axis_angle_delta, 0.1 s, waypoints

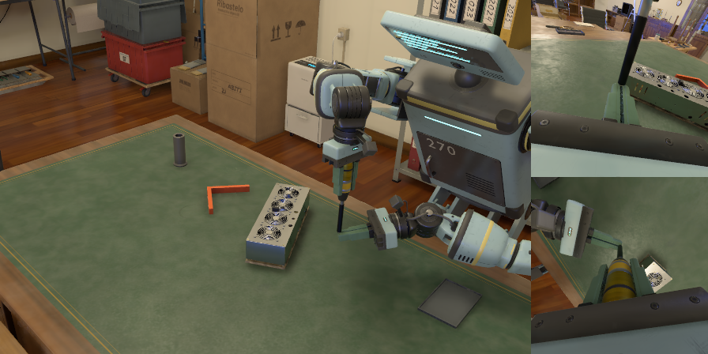R 602 -28 252, 1 3 -100, 100 -9 1, 32. L 595 -23 114, 75 -63 -18, -64 -76 0, 2. Base. Camera 1561 674 918, -62 -62 -48, -72 70 2

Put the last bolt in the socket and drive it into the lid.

right position: 0.0 0.1 -0.6; rotation: -0.02 0.99 -0.15 0.4; gripper: 0.0
left position: 0.0 0.0 0.2; rotation: -0.81 0.57 -0.13 0.4; gripper: 0.0
base: 0.0 0.1 0.0
